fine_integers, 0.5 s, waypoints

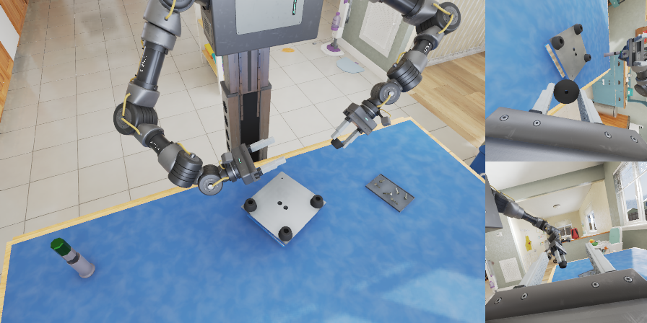R 449 -93 303, 0 96 27, 100 0 -1, 72. L 387 176 199, 19 -76 -63, -35 -65 68, 44. Base. Camera 981 -349 929, -63 18 -75, 31 95 -2
44939,-9338,30334,-10118,-9986,-13237,7176,38713,17571,19882,22573,-3119,4065,4437,0,0,0

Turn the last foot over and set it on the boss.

44930,-9219,30775,-9800,-9737,-13469,7176,43227,6215,28203,17536,489,2327,3439,0,0,3
